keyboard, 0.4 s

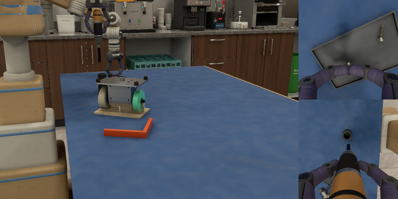R -226 96 1450, 1 100 2, -99 1 -16, 29, tips 0 -23 146, 0 23 146. L -189 366 1750, 0 100 1, -79 1 -61, 0, tips 0 8 130, 0 -6 131. Base. Camera 1139, 0 27 96, 100 0 0

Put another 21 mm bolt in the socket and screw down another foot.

R> x15 L> r8 thumb 0 -1 0 index 0 2 -1
